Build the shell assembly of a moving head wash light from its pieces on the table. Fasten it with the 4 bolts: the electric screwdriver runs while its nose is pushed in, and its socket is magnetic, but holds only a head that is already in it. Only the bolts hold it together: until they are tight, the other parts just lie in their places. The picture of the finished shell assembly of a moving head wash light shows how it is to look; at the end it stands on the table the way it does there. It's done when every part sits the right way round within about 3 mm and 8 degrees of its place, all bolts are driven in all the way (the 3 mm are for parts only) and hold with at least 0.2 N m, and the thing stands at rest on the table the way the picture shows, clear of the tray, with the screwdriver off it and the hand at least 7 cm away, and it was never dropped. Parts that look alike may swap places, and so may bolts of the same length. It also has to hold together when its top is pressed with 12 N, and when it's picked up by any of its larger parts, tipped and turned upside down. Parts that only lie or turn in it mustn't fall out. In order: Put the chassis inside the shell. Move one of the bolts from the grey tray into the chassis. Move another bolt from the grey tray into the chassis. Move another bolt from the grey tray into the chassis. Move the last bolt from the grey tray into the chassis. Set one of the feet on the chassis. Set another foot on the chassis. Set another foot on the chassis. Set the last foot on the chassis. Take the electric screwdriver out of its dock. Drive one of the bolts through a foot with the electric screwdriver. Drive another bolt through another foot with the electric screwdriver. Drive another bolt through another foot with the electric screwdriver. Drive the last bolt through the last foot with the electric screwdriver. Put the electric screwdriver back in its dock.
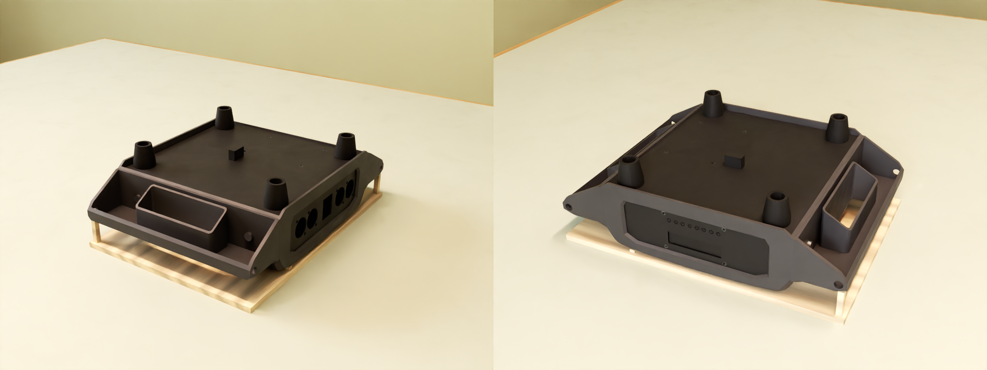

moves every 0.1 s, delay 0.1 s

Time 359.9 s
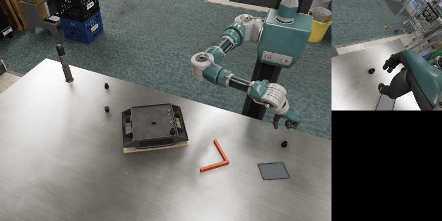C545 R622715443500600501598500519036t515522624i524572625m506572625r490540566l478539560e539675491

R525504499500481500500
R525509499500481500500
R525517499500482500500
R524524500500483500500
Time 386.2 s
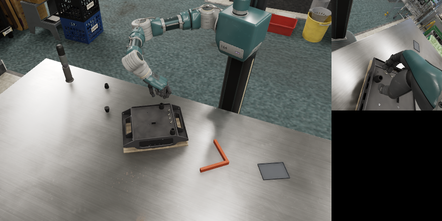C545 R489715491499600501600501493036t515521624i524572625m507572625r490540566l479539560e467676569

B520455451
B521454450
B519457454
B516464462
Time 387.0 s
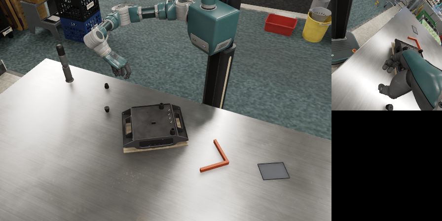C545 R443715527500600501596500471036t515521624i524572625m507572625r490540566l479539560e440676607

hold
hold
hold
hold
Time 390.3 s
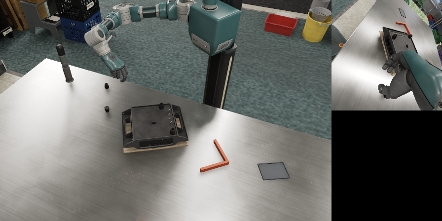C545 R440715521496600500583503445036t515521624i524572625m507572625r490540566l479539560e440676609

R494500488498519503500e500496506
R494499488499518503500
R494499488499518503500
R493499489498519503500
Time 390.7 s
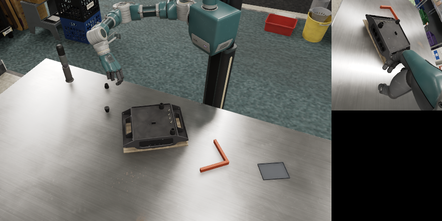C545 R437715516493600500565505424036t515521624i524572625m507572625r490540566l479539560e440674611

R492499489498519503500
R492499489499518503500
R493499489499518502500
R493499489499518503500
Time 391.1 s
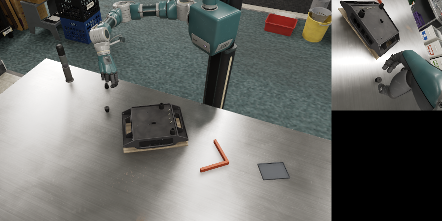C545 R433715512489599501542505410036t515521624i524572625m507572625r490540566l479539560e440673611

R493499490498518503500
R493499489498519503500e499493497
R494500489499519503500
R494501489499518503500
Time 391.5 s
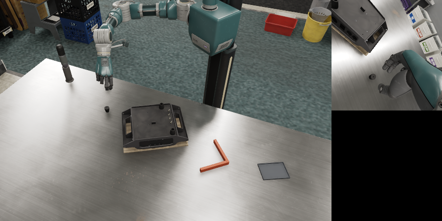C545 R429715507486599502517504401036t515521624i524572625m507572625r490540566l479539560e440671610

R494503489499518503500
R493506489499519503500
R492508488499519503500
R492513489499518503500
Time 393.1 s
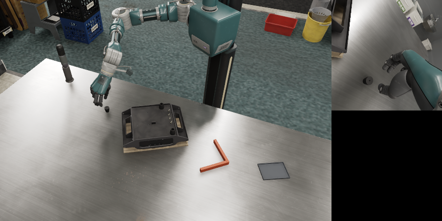C545 R422732498481598508461500408036t515521624i524572625m507572625r490540566l479539560e441677599

Rt500493502i499509502m499493497
Rt500482502i496521502m498478480
Rt500473500i494527499m499472460
Rt501475497i493522496m501481460
Rm501495473
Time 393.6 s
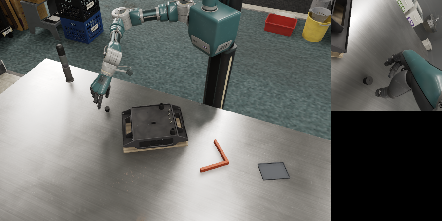C545 R422732498481598508461500408053t515503626i520593627m505549603r490540566l479539560e441677599

Rt500493498m501500488
hold
Rm500500498
hold
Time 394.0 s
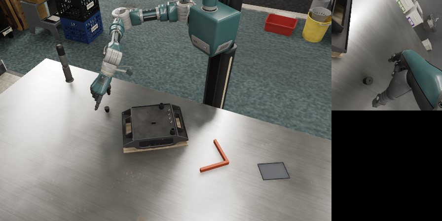C545 R422732498481598508461500408072t515488623i516605624m506543574r490540566l479539560e441677599

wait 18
R501500500501500501500t500504501i499490501
R502501500501500503500t500510502i499484502
R503502499502500505500t500512501i500484501
R505505499504500509500t500513500i500487500
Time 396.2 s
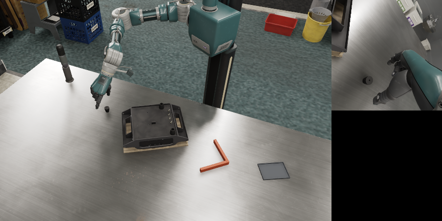C545 R422732498479597509461500408058t515495625i515592625m506543574r490540566l479539560e441677599

R506508499506500512500t500510500i500489500
R507511500507500515500t500511500i500495500
R506512500507500516500t500501500
R507512500507500517500t500504500i500496500m500500498r500500498l500500498
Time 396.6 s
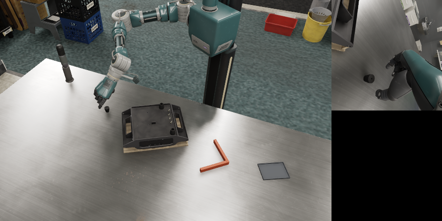C545 R423737498459590518461501408038t515509625i515581625m506543574r490540566l479539560e441679593

R507512500508500517500i500495500m500500497r500500497
R506513499508500517500m500500497l500500497
R506514499507500517500t500504500i500496500m500500497r500500497e505506479
R506517499507500516500t500504500m500500497l500501498
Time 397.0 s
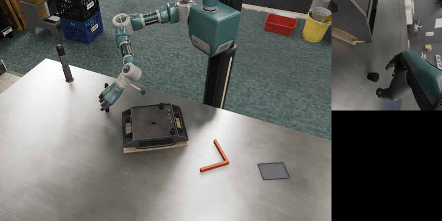C545 R424741498441577525461501408034t515511625i515576625m506543571r490540563l479539557e443681588

R505517500506500513500t500504500i500503500m500500504r500500503l500500503
R503514501504500509500r500500502l500500502
R502508501502500505500m500500504r500500502
Rr500500502l500500501
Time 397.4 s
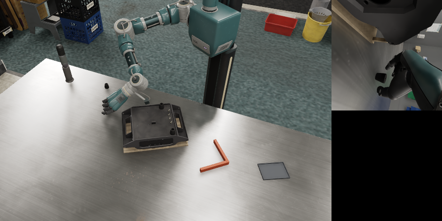C545 R425747498430564530461501408030t515515625i515578625m506543574r490540564l479540558e445685581

R501500500500500501500
Rt500502500i500498500
Rt500505500i500495500
Rt500505500i500495500
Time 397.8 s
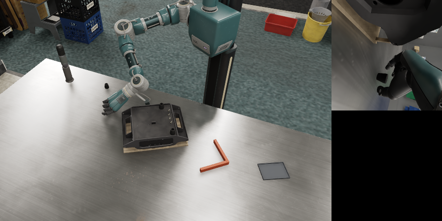C545 R425747498429563530461500408029t515516625i515577625m506543574r490540566l479539559e445685580

Rt500505500i500495500
Rt500505500i500495500
Rt500505500i500495500
Rt500505500i500495500
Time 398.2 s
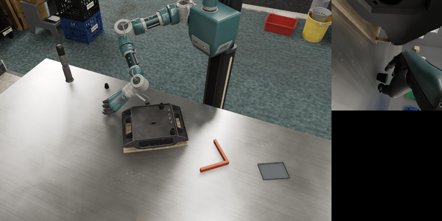C545 R425747498429563530461500408018t515523625i515570626m506543574r490540566l479539559e445685580

Rt500505500i500495500
Rt500505500i500495500
Rt500505500i500494500
Rt500505500i500494500
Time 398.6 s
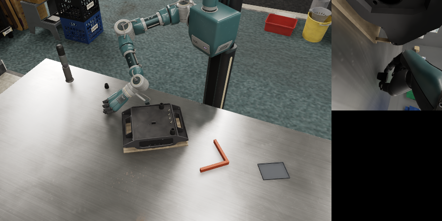C545 R425747498429563530461500408011t515528625i515565626m506543574r490540566l479539559e445685580

Rt500503499i500497499
Rt500505498i500495498m500500497r500500498l500500498
Rr500500497
Ri501496499m500500497l500500497
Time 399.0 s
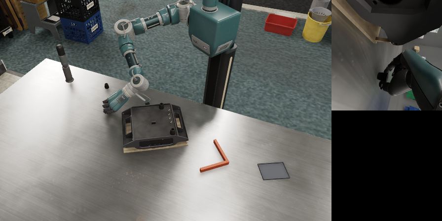C545 R425747498429563530461500408010t515529625i515564625m506543573r490540565l479539558e445685580

Rm500500497r500500497
Rm500500497
Rr499501498l500501499
hold
hold
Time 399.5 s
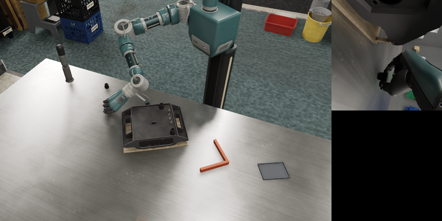C545 R425747498429563530461500408010t515529624i516564626m506544569r490541561l478540555e445685580

hold
R501498500499500498500
R501497500498500496500
R500495500497500492500
R500495500495500488500
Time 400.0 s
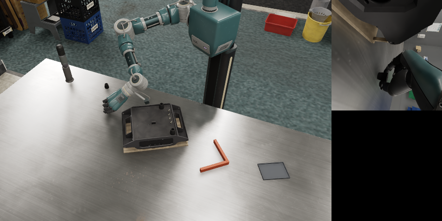C545 R425747498432567529461500408010t515529624i516564626m506544569r490541561l478540555e445685581

R498496502493500485500
R498498502493500483500
R497498502492500483500t501504499e496495519
R497497501492500483500
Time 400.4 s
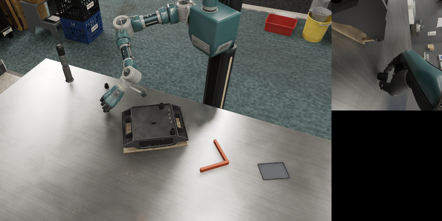C545 R425746499448583523461501408010t515529624i516564626m506544569r490541561l478540555e443684588

R497498501492500482500
R498500501492500482500
R497499502492500482500
R497499502492500483500
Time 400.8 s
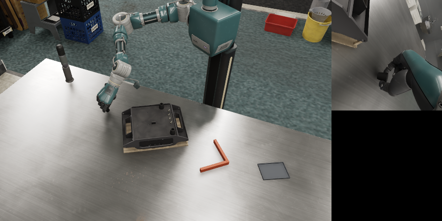C545 R424746499471595513461501408010t516529624i516564626m506544569r490541561l478540555e442683596

R498499502492500483500
R497500502492500482500
R497500502492500482500
R497500502493500483500
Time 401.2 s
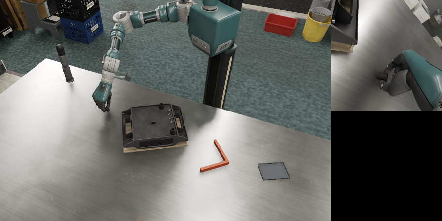C545 R423746499497600502461501408010t516529624i516564626m506544569r490541561l478540555e441684602

R498500502493500483500
R497501502492500482500
R497502502492500482500
R498503501492500483500
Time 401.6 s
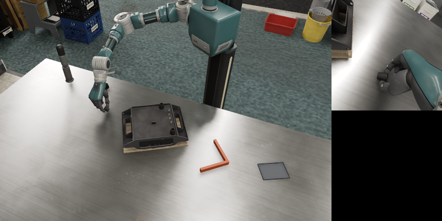C545 R422747500522597491461501408010t516529624i516564626m506544569r490541561l478540555e442687605

R500503500493500484500
R500503500493500486500
R500502501495500490500
R501502501497500494500
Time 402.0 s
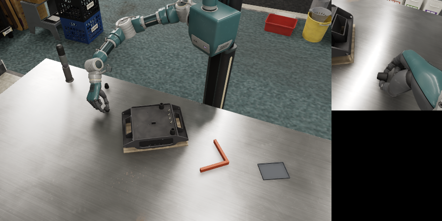C545 R422748499543589482461500408010t516529624i516564626m506544569r490541561l478540555e444694605

R501500500499500497500
hold
Rt500504499
R502500500
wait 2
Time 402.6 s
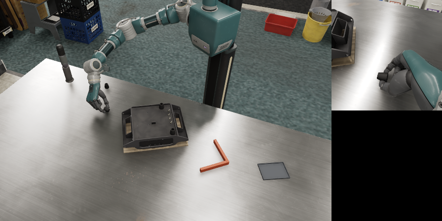C545 R422748500546587481461500408010t515529624i516564625m506544569r490541561l478540555e445696604

Rt500502500i500498500
Rt500499500i500501500
hold
Rt500498500i500502500
Rt500498500i500502500
Rt500496500i500504500
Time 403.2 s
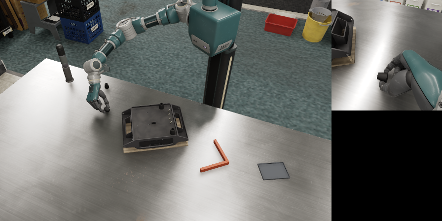C545 R422748500546587481461500408012t515527624i516565626m506544569r490541561l478540555e445696604

Rt500496500i500505500m500500502r500500502l500500502
Rr500499503
Rm500500502
Ri499501500m500500502r500500502l500500501
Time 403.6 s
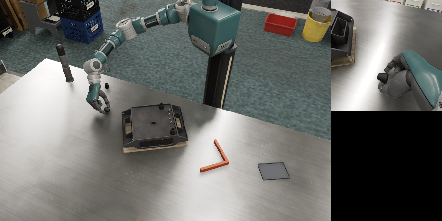C545 R422748500546587481461500408019t515523624i516570626m506543570r490541563l478540557e445696604

Rm500500502r500500502l500500501
Rm500500502
Rm500500502
Rl501499501
hold
hold
Rl500499501
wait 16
R501499500500500501500
R502499500501500502500e498495500
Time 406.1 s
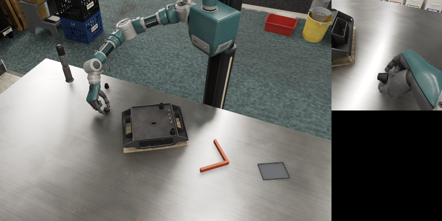C545 R422748500546587481461500408020t515523624i515571626m506543574r490540566l478539560e445696604

R502499500502500505500
R503498499504500509500
R505498499505500513500
R505496498506499516500
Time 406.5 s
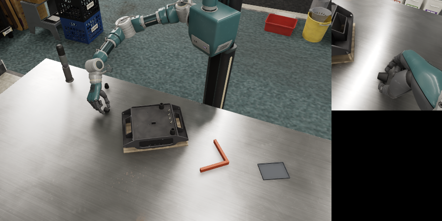C545 R422748500538591485461500408020t515523624i515571626m506543574r490540566l478539560e444693605

R506497498507499518500
R506497498508499518500
R505499498508499518500
R504499498507499518500
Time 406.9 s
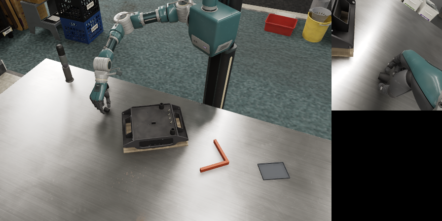C545 R423748499514599494463500407020t515523624i515571626m506543574r490540566l478539560e442687605

R505499498507499518500
R506499498507500518500e499491490
R506499498507500518500
R506500498507499518500
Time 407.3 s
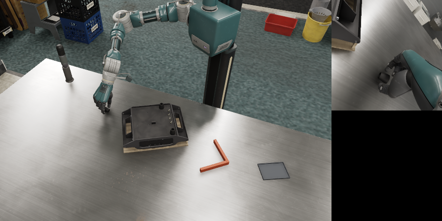C545 R424748499488599504463499407020t515523624i515571626m506543574r490540566l478539560e441683602

R506501498508499518500
R506500497508499518500
R505501498507499518500
R505502498507499518500
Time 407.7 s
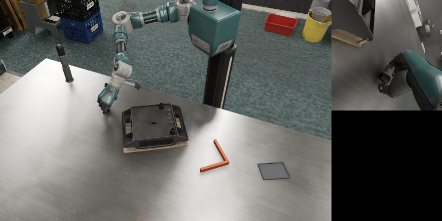C545 R425748498463592514465500406020t515523624i515571626m506543574r490540566l478539560e442682596

R505503499508499518500
R506502498508499518500e503501479
R505503498507500518500
R504502499506500517500
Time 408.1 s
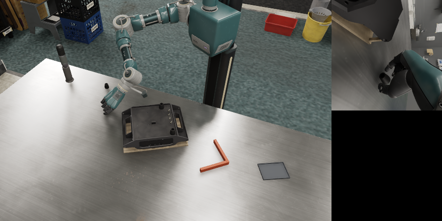C545 R426748498441578522466500406020t515523624i515571626m506543574r490540566l478539560e443683589

R504502499505499514500
R503502499504499510500
R502501499503500506500
hold
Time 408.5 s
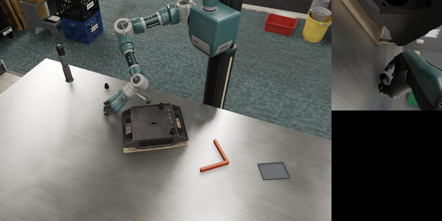C545 R426749498428564525467500406020t515523624i515571626m506543574r490540566l478539560e445685582

hold
Rt500501500i500497500
Rt500505500i500493500
hold
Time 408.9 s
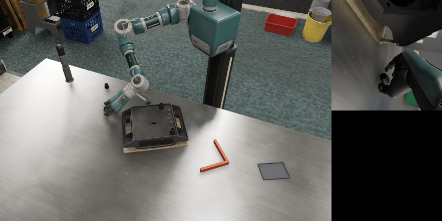C545 R426749498427563526467501406018t515523624i515570626m506543574r490540566l478539560e445685581

Rt500504500i501493500
Rt500504500i501493500
Rt500504500i501493500
Rt500502500i500497499
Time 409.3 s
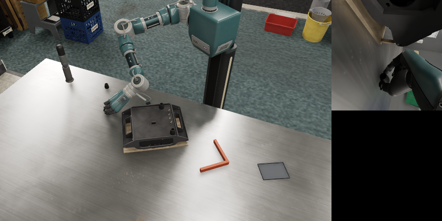C545 R426749498427563526467501406009t515528624i516562626m506543574r490540566l478539560e445685581

Rt500504499i500494498r500500499l501501499
Rm500500497r500500497l501501498
Rt500506499i501494499l501500497
Rm500500497r500500497l500500497
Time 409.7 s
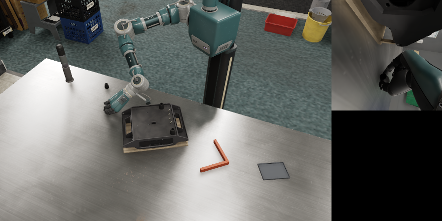C545 R426749498427563526467501406009t515528625i515560626m506543572r490540564l479540558e445685581

Rm500500497r500501498
Rr500501498
Rl500501499
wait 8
R501497500
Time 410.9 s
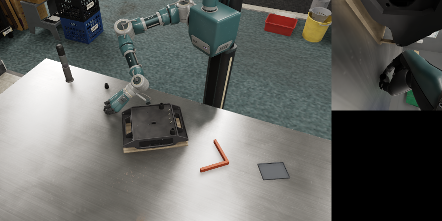C545 R426749498427563526467501406008t515528625i516560626m507544569r490541561l478540555e445685581

R501493499
R502484499t501505498
R503476499e497486501
R504466496499500498500
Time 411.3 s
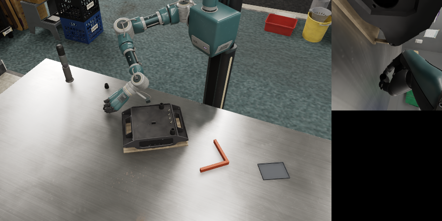C545 R426745498427564526467500406009t515528624i516560626m507544569r490541561l478540555e445684582

R505457492498500496500
R508454488497500491500e498477500
R513457484495501486500
R516466480493501483500
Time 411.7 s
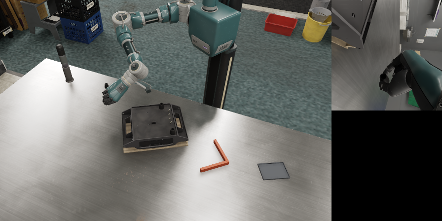C545 R429728494434571524467500406009t515528624i516560626m507544569r490541561l478540555e443675582

R516477479493501482500
R515485479493501482500
R516490479493500482500
R516494478493500482500e502502493
